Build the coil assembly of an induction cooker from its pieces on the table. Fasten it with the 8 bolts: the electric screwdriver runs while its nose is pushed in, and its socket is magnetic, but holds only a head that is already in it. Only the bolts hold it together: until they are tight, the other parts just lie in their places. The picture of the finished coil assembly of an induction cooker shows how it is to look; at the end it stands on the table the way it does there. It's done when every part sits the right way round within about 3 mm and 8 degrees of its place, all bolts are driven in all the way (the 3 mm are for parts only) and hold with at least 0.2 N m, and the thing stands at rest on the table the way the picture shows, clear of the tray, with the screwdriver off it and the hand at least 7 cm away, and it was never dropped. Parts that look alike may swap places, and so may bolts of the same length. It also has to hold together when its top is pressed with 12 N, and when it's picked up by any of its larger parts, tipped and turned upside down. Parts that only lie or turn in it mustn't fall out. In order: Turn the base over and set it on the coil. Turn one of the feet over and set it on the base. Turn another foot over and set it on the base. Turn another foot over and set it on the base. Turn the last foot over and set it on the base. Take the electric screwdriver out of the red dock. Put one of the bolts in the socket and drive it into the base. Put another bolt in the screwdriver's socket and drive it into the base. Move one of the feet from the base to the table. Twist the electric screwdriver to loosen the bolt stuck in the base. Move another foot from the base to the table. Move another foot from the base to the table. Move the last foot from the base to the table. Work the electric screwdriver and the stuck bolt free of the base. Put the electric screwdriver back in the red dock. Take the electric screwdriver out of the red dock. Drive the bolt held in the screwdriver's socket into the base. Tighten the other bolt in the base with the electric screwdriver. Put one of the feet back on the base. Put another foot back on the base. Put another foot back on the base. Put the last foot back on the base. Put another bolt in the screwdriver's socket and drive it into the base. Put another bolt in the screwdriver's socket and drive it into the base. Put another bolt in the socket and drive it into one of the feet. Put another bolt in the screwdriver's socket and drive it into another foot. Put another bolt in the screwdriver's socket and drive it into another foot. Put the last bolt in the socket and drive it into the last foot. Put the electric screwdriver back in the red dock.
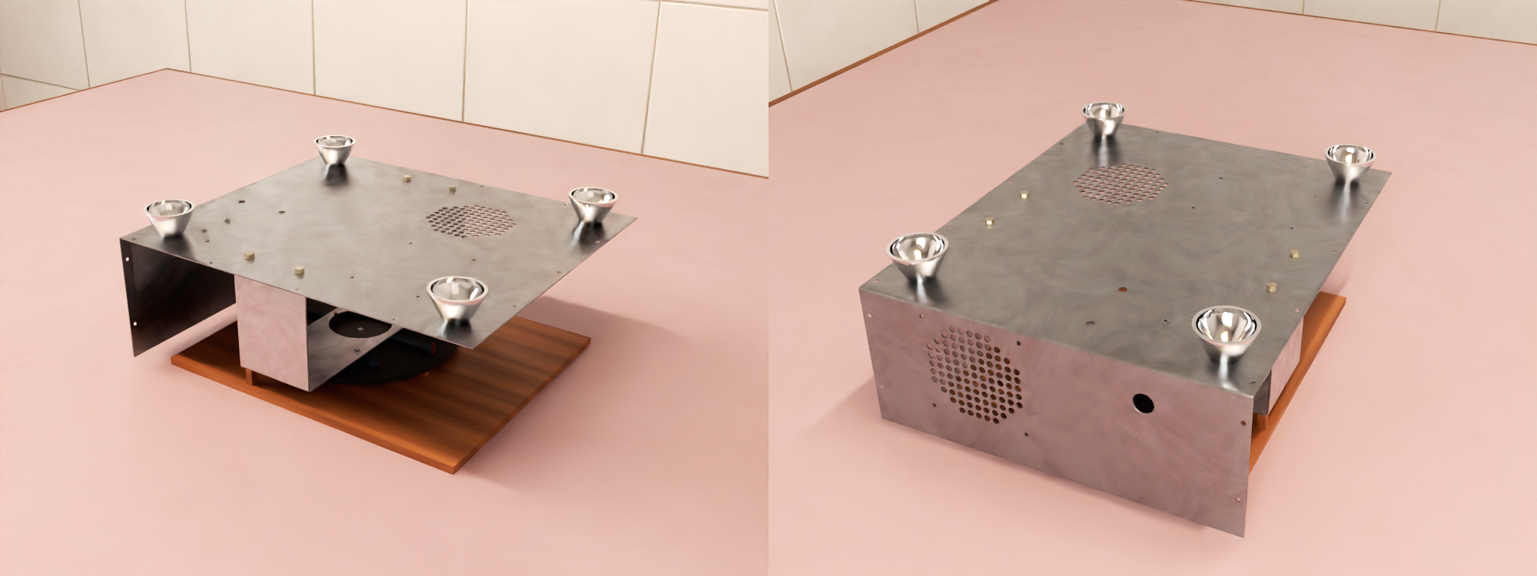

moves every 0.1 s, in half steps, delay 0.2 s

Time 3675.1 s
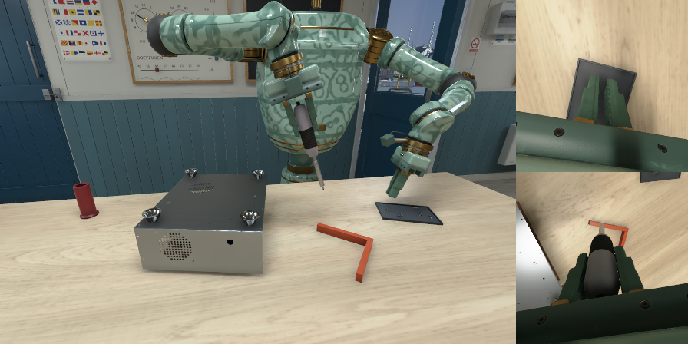C521 R521527381525597499596475492032e445472418 L596580406481598501521503598009e659508453

R408478452500500528500e501458502 L516528507498510473500
R420482457499502526500 L512528504499506482500
R436486464499502522500 L507528503499504491500
R455496476500500516500 L501520502500502496500
R477508488 L501510502
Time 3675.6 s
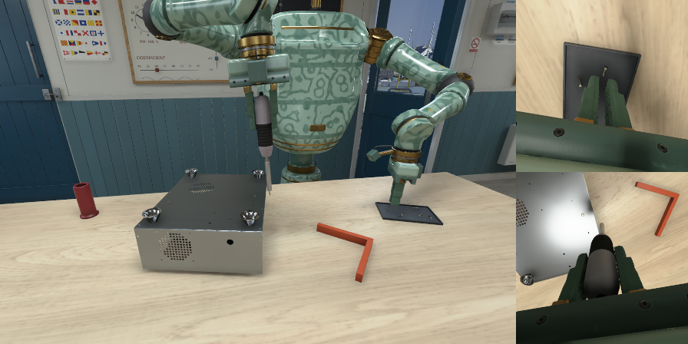C521 R502523370505600499600495492032e445463419 L599587407499600500528500596009e654509450

R493514497499500503500 L501502502
R498508501
hold
hold
hold
